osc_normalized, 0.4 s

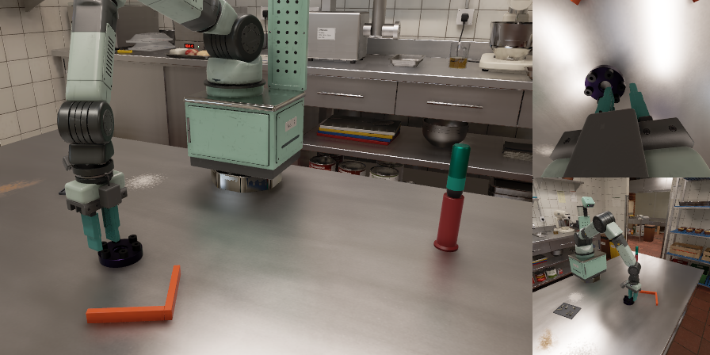R 509 -35 55, -1 0 -100, 99 -11 -1, 30. Camera 1084 568 480, -84 -40 -36, -42 91 0

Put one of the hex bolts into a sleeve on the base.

[-0.059, -0.050, 0.120, -0.154, 0.030, -0.229, 0.35]
